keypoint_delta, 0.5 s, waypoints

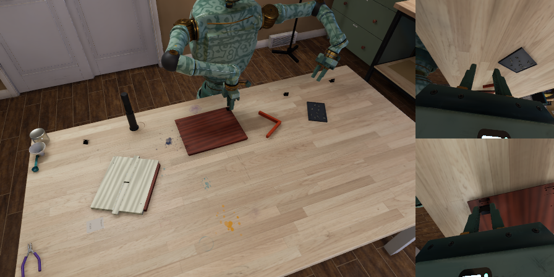R 105 974 1105, 0 100 0, 34 0 -94, 23. L 594 932 1290, -41 86 -30, 32 -17 -93, 38. Base. Camera 1030, -1 74 67, 100 1 0

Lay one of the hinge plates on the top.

R500501500508501479493501523 L537505521500511519569525518 B500500500
